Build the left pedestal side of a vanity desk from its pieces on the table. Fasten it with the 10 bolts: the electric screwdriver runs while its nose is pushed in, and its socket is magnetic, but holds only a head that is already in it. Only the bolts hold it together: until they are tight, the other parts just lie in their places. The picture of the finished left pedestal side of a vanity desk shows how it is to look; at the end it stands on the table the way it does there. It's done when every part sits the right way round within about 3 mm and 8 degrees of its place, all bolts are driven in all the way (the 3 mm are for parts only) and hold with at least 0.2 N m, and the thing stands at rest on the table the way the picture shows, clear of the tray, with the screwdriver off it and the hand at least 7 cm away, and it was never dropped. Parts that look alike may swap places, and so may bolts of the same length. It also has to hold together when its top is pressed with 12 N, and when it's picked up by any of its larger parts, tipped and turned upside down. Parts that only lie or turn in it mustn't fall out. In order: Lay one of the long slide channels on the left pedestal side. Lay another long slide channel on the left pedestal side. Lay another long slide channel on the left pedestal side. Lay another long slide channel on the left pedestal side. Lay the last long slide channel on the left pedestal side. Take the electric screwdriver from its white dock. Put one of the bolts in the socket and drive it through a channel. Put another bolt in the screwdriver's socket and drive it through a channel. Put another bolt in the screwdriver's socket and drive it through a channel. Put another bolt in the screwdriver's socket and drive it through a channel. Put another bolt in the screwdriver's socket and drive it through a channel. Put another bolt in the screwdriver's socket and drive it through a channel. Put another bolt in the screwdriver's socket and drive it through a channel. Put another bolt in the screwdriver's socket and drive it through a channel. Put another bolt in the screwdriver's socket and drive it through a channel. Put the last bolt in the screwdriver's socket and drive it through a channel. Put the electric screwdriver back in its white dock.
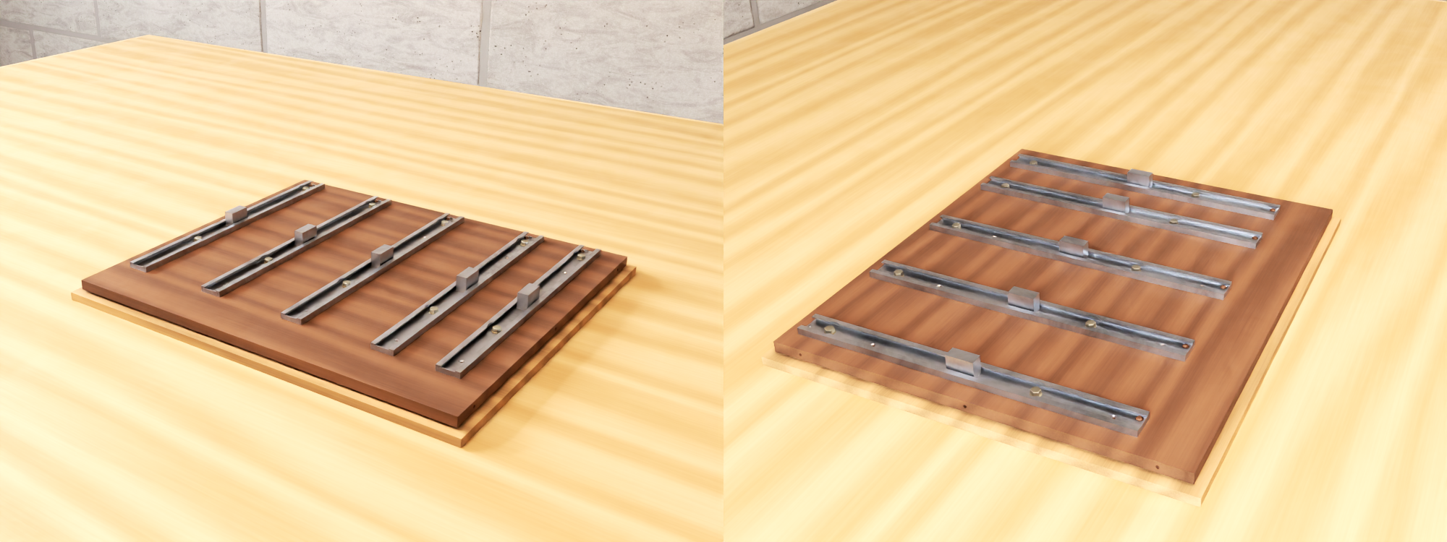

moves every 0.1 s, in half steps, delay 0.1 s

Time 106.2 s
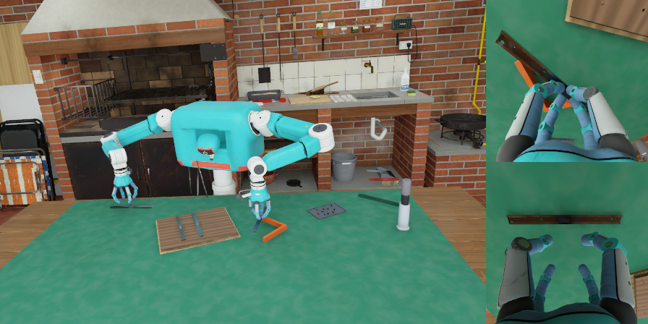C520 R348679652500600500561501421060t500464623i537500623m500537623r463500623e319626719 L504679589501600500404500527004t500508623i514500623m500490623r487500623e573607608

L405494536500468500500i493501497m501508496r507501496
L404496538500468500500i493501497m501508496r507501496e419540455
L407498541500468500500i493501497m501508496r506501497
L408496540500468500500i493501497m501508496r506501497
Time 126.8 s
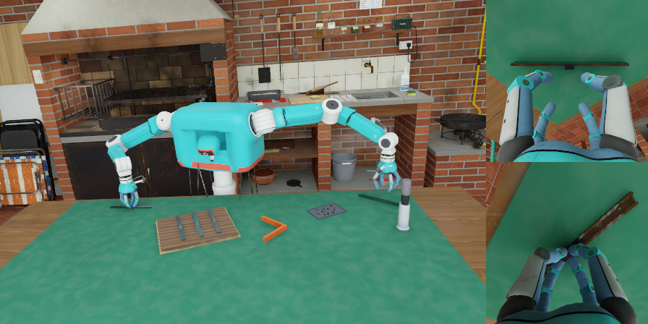C520 R349692663500600500488500401005t500491623i513500624m500510623r486500624e321634730 L652679638500600500400500496059t500537623i537500623m500464623r463500623e597596675

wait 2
Rm500495497
Rr510501495
Ri489501495r510501495
Ri489501495r510501495
Ri489501495
Ri489501495m500495498
Ri489501495r510501496
Ri489501495r510501496
Ri489501494r510501495
Ri489501495r510501495
Ri489501495r511501495
Ri489501495r510501495
Ri489501495r511501495
Ri489501495r511501495
Ri489501495r511501495
Rt500505497i489501494r511501494
Ri489501494r511501494
Ri489501494r511501494
Ri489502495r511502495
R500494500t500504498i489502495r511502495
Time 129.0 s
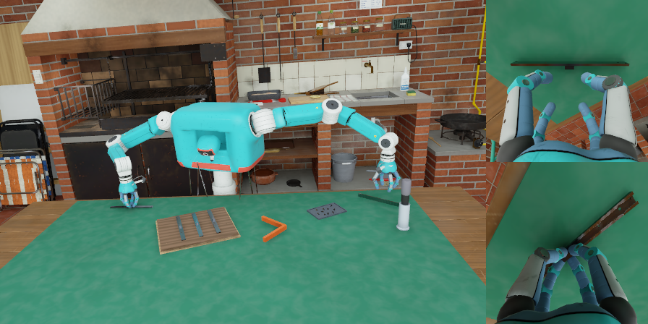C520 R349692663500600500488500401005t500492622i512500624m500510623r486500623e321634730 L652679638500600500400500496059t500537623i537500623m500464623r463500623e597596675

R499478502i489502495r511502495
R503460499500498500500i489502494r511502495
R510448491499492502500i489502494r511502495
R521448476500480500500i489502494r511502495
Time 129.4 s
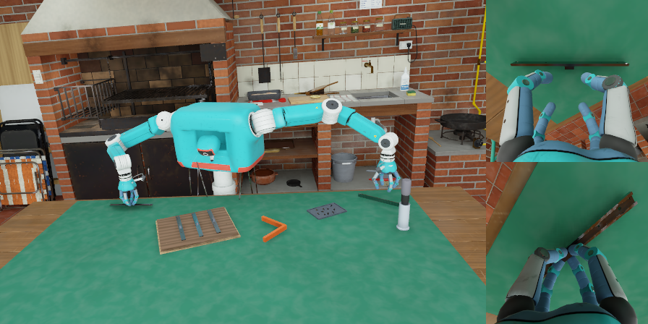C520 R349688663500600500488500401005t500492623i513500624m500510623r486500623e321632730 L652679638500600500400500496059t500537623i537500623m500464623r463500623e597596675

R536462454500464500500i489502495r511502495
R553478435500452500500i489502495r511502495
R562488424500442500500i489502495r511502495
R566494419500436500500i489502494r511502495
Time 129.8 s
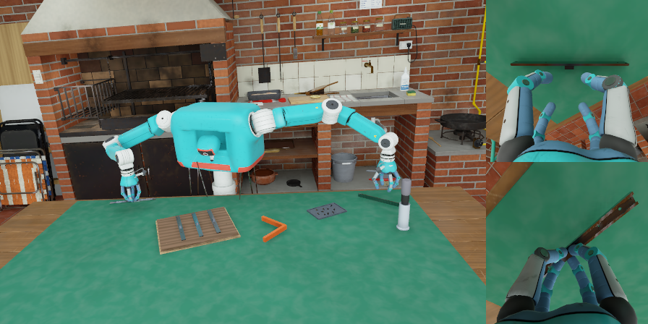C520 R356681654500600500513500401005t500492623i513500624m500510623r486500623e321633717 L652679638500600500400500496059t500537623i537500623m500464623r463500623e597595675

R568494420500434500500i489502494r511502495
R565492421500436500500i489502494r511502495
R562492420498436499500i489502495r511502495
R560492419498434499500i489502495r511502495
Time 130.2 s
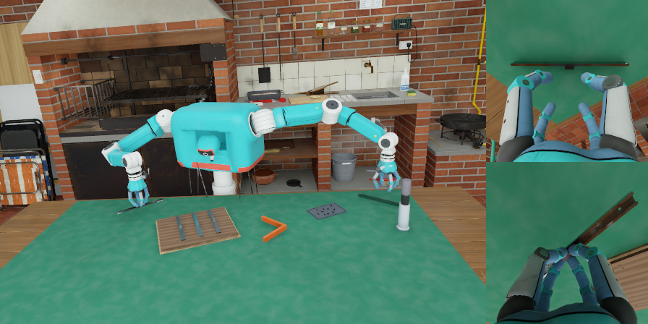C520 R370680636500600500558500418005t500492623i512500624m500510623r486500623e329635695 L652679638500600500400500496059t500537623i537500623m500464623r463500623e597595675

R561492421500434500500i489502495r511502495
R563492422500436500500i489502494r511502495
R565492421498436499500i489502494r511502495
R567494422498436499500i489502494r511502494
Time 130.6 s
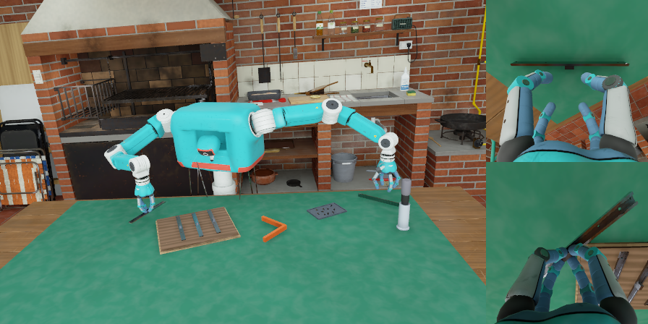C520 R384679619500600500589500455005t500492623i512500624m500510623r486500624e340633676 L652679638500600500400500496059t500537623i537500623m500464623r463500623e597595675

R565496421498436499500i489502494r511502494
R561496421497436501500i489502495r511501495
R554500427497442501500i489502494r511501495
R542502440500452500500i489502494r511501495
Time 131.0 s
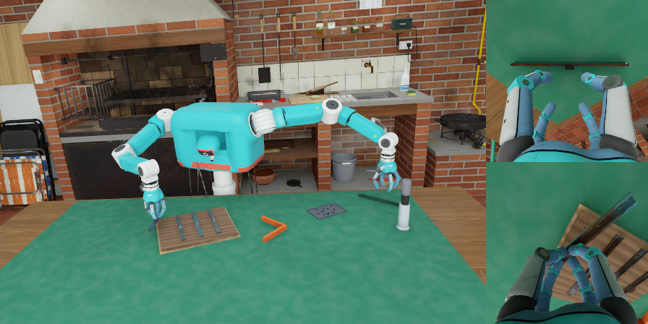C520 R398679601501600500600499502005t500492622i512500624m500509623r486500623e356628660 L652679638500600500400500496059t500537623i537500623m500464623r463500623e597595675

R526504463500468500500i489502494r511501495
R514502482498482499500i489502495r511501495
R505500493i489502495r511501495
R503498499i489502495r511501495
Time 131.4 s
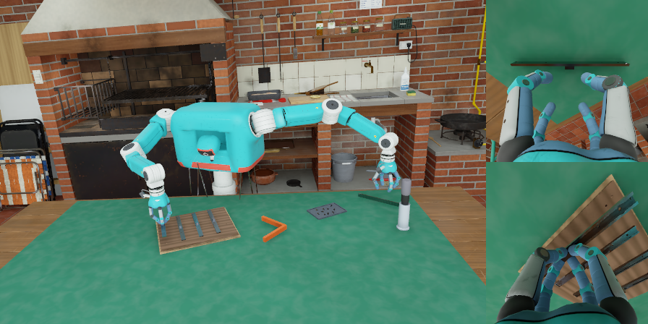C520 R404680592501600500596499527005t500492622i512500624m500509623r486500623e366625654 L652679638500600500400500496059t500537623i537500623m500464623r463500623e597595675

Ri489502494r511501495
Ri489502494r511501495
Ri489502494r511501495
Ri489502494r511501495
Ri489502494r511501494
Ri489502494r511501494
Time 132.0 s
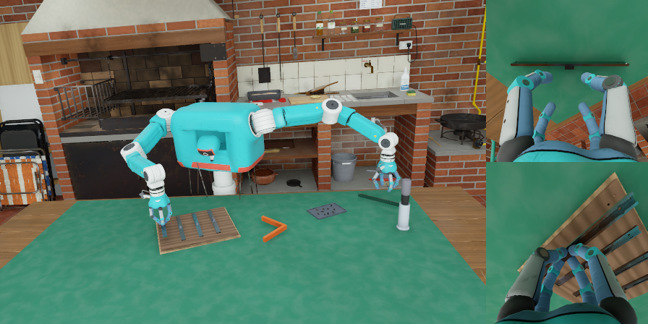C520 R404681592501600500596499528005t500492622i512500624m500509623r486500623e367625654 L652679638500600500400500496059t500537623i537500623m500464623r463500623e597596675

Ri489502494r511501494
Ri489502494r511501495
Ri489502494r511501495
Ri489502494r511501495
Ri489502495r511501495
R500498500i489502495r511501495
R496508500501500498500i489502495r511501495
R495518502502500496500i489503494r511501495
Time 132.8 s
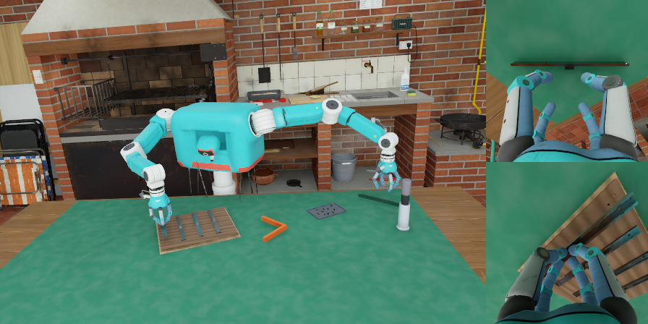C520 R404681592501600500596499528005t500492622i512500624m500509623r486500623e367625654 L652679638500600500400500496059t500537623i537500623m500464623r463500623e597596675

R495522502502500494500i489502494r511501495
R497520503i489502494r511501495
R499514502499500497500i489503495r511501495
R500508500i489503495r511501495
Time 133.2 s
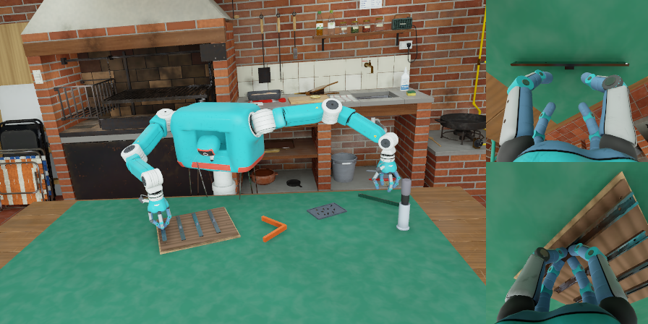C520 R403686592504600501596496528005t500492622i512500624m500509623r486500623e367628655 L652679638500600500400500496059t500537623i537500623m500464623r463500623e597596675

R499504502i489503495r511501495
R501504503i489503494r511501495
R501502503i489503494r511501495
R502500501i489503494r511501495
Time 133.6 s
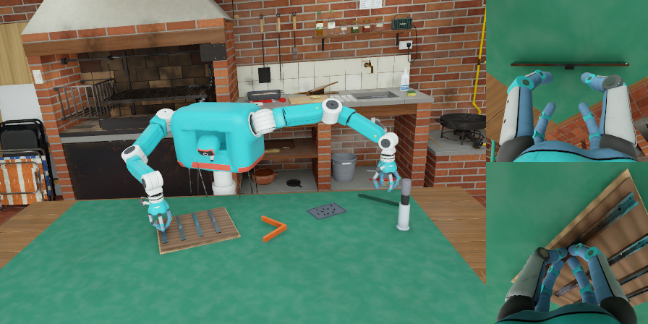C520 R403688592504600501596496528005t500492622i512500624m500509623r486500623e367629655 L652679638500600500400500496059t500537623i537500623m500464623r463500623e597596675

R500500500i489503495r511501495
R500500500i489503495r511501495
Ri489503495r511501495
Ri489503494r511501494
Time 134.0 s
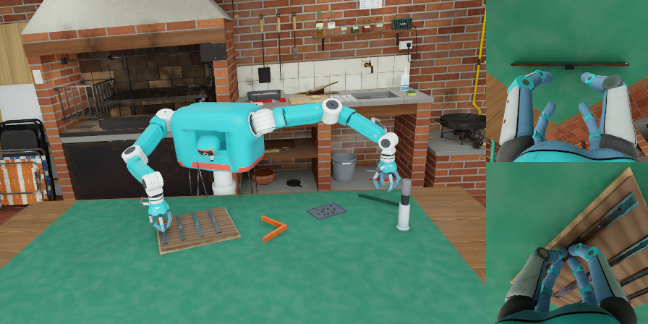C520 R404689592504600501596496528005t500492622i512500624m500509623r486500623e367629655 L652679638500600500400500496059t500537623i537500623m500464623r463500623e597595675

Ri489503494r511501494
Ri489503494r511501494
Ri489503495r511501495
Ri489503495r511501495
Ri489503495r511501495
Ri489503494r511501495
Ri489503494r511501495
Ri489503494r511501495
Ri489503495r511501495
Ri489503495r511501495
Ri489503495r511501495
Ri489503495r511501495
Ri489503494r511501495
Ri489503494r511501495
Ri489503494r511501495
Ri489503495r511501495
Ri489503495r511501495
Ri489503495r511501495
Ri489503494r511501495
Ri489503494r511501495
Ri489503494r511501495
